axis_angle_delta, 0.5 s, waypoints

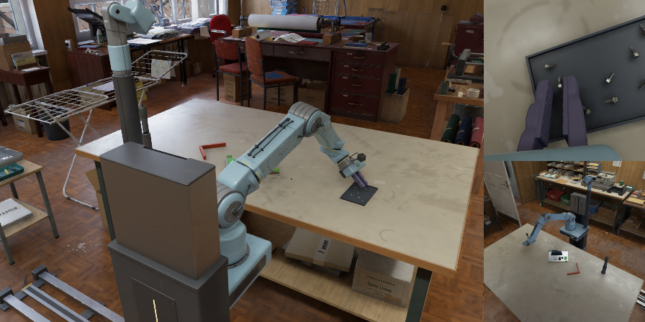R 660 -249 783, -15 -75 -64, -98 20 0, 13. Base. Camera -696 -570 1543, 75 49 -44, 54 -84 -2

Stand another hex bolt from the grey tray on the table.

position: 0.0 -0.3 -0.6; rotation: 0.75 0.08 0.65 0.2
base: 0.0 0.0 0.0
